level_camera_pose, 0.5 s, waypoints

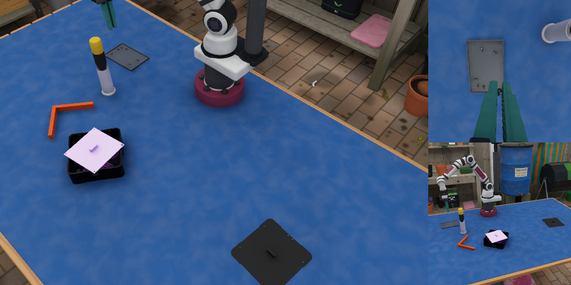R -351 799 1196, 4 100 -4, -70 0 -72, 6. Camera 961, 0 77 64, 100 0 0
R412700549504600496430500428006

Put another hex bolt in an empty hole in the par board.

R408673538512597481418499443000
